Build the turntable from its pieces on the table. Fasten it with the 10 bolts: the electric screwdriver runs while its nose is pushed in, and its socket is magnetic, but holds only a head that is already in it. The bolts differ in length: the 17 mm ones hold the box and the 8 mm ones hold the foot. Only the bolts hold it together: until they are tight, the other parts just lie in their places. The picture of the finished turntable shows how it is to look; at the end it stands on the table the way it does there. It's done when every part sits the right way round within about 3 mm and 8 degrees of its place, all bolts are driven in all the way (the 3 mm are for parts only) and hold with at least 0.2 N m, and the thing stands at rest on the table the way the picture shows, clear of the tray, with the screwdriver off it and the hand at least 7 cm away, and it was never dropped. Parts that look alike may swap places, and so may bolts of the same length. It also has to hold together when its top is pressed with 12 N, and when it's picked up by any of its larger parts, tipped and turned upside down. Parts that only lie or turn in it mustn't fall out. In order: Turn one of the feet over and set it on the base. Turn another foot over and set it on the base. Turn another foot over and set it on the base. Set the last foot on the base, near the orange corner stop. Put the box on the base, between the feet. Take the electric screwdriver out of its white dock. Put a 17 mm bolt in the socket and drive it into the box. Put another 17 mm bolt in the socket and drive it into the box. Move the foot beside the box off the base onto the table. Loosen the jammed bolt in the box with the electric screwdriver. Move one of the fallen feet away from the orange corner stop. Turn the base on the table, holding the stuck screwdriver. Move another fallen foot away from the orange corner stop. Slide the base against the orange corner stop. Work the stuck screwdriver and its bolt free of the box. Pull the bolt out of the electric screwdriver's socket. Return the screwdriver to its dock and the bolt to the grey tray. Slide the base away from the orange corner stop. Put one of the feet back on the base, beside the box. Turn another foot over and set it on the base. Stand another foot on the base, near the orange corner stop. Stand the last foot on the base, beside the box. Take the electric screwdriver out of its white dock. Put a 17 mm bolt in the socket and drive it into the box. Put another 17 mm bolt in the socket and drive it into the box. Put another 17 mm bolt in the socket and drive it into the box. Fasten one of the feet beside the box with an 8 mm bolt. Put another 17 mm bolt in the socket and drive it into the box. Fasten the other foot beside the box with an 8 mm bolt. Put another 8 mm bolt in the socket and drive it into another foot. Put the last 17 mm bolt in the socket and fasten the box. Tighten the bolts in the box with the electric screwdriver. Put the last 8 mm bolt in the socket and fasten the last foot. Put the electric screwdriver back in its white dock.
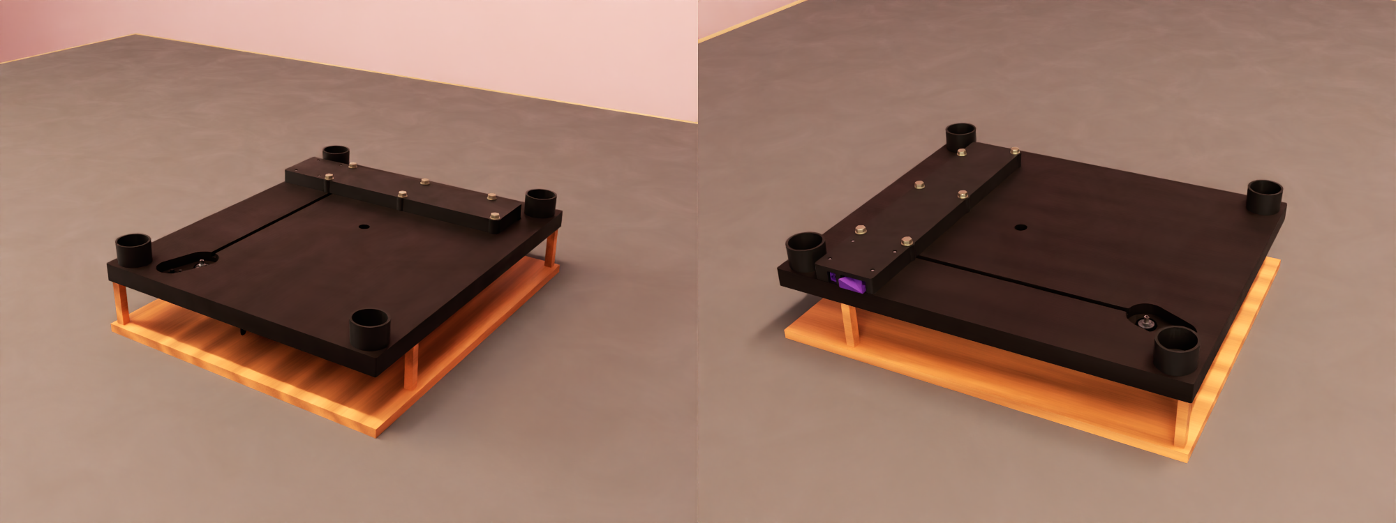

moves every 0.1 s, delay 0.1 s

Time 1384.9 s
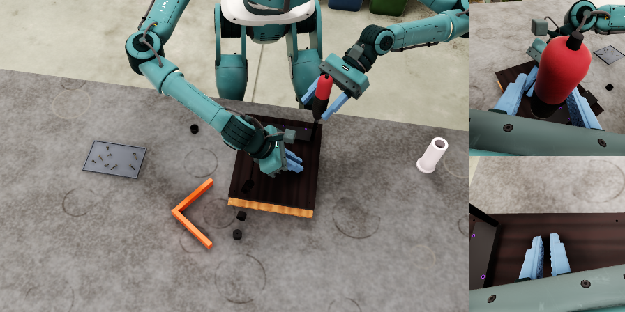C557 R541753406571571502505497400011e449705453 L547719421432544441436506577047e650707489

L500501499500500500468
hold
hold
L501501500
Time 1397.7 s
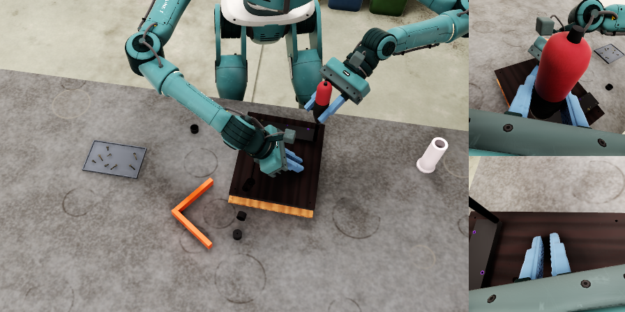C557 R542753406571570502505497400011e449705453 L547720417432548444437501577034e649705486

hold
hold
hold
hold
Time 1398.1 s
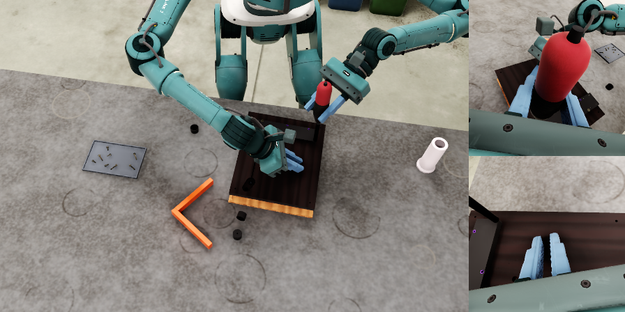C557 R542753406571570502505497400011e449705453 L547720417433548444437501577034e649705486

hold
hold
hold
hold
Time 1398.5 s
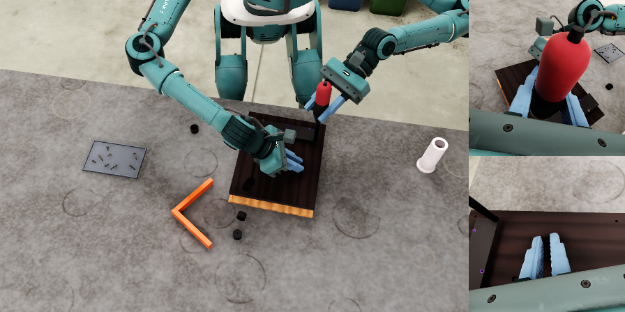C557 R542753406571570502505497400011e449705453 L547719418433548444436501577034e649705486

hold
hold
hold
hold
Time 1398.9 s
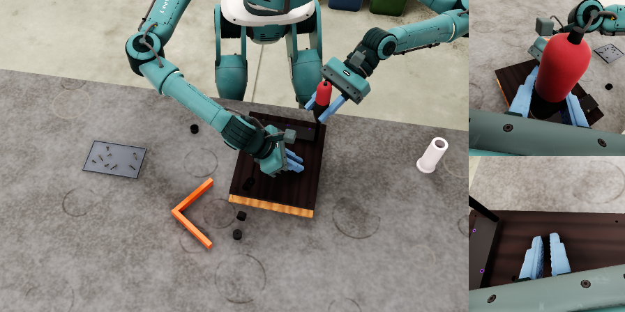C557 R542753406571570502505497400012e449705453 L547719418432548444437501577034e649705486

hold
hold
hold
hold
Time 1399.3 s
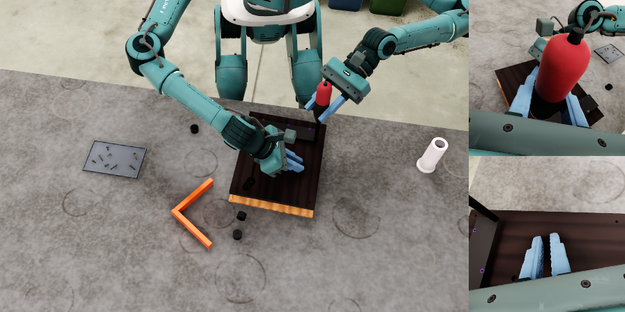C557 R542753406571570502505497400012e449705453 L547719418432548444437501577034e649705486

hold
hold
hold
hold
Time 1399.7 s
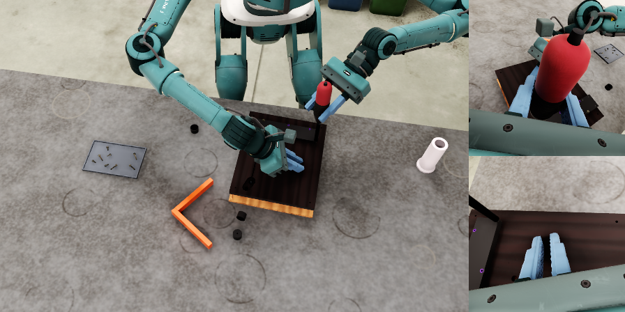C557 R542753406571570502505497400012e449705453 L547719417433548444436501577034e649705486

hold
hold
hold
hold
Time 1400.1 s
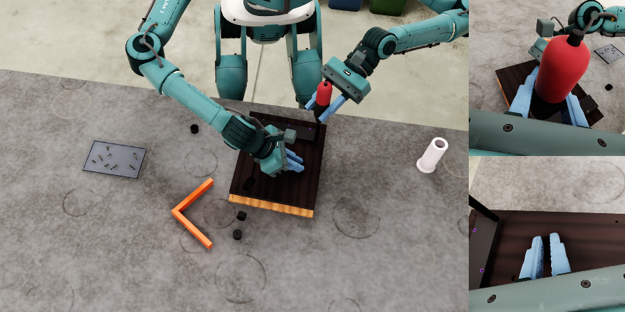C557 R542753406571570502505497400011e449705453 L547719418433548444436501577034e649704486

hold
L499501500
L499503500
L500503500502500504500
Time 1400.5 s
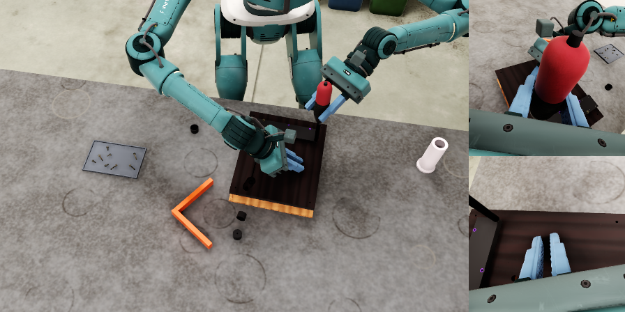C557 R542753406571570502505497400011e449705453 L547719418432548444437501577034e649704486

L500504500502500503500
hold
hold
L500503500
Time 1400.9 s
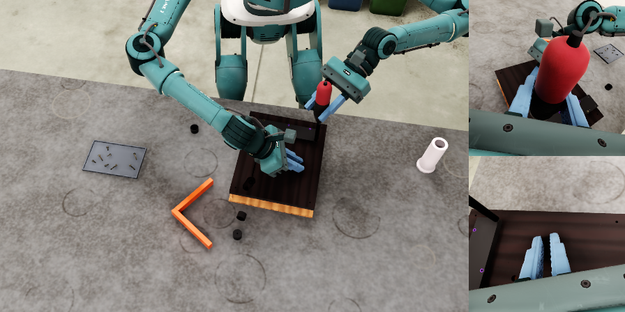C557 R542753406571570502505497400011e449705453 L547719418432548444437501578034e649705486

hold
hold
hold
hold
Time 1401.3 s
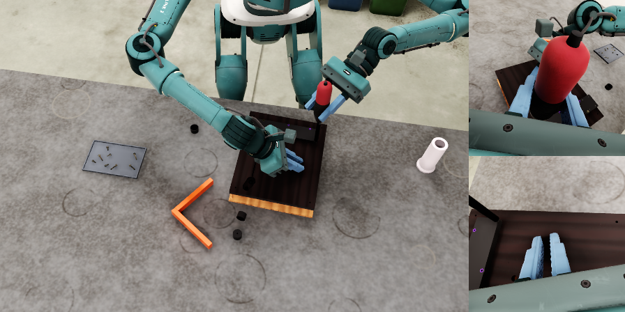C557 R542753406571570502505497400011e449705453 L547719418432548444437501578034e649705486

hold
hold
hold
hold
